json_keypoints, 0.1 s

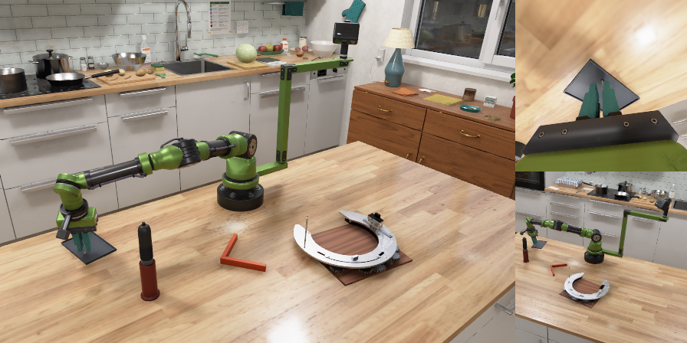R 18 -558 36, -19 10 -98, -45 -89 -1, 12. Camera 1101 -796 747, -71 56 -42, 61 79 3
{"arm": {"points": [40.3, -570.6, 153.6, 25.2, -544.3, 36.4, 10.8, -572.6, 36.2]}}

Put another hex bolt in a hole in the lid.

{"arm": {"points": [39.4, -571.3, 149.7, 24.7, -545.2, 32.4, 10.1, -573.3, 32.2]}}
